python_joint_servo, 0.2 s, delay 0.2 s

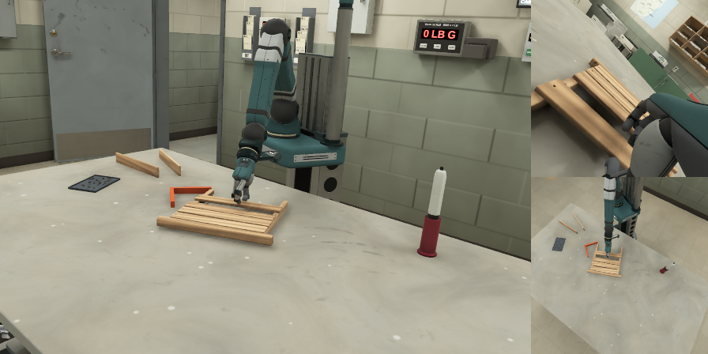R joints -49 30 124 -24 0, 403 423 22, 14 16 -98, 63 74 21, 27, tips 16 18 106, 16 77 107, 6 43 74. Torso joints 508. Base. Camera 905 1599 501, -42 -86 -29, -90 42 6
arm.servo_j([-0.863, 0.528, 2.168, -0.418, -0.003])
arm.gripper.move(0.027)
arm.move_thumb(0.016, 0.018, 0.106)
arm.move_index(0.016, 0.077, 0.107)
arm.move_middle(0.006, 0.043, 0.074)
torso.move(0.508)
base.move(0.000, 0.000, 0.000)

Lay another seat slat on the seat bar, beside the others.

arm.servo_j([-0.985, 0.545, 2.174, -0.483, 0.002])
arm.move_thumb(0.015, 0.018, 0.106)
arm.move_middle(0.007, 0.043, 0.074)
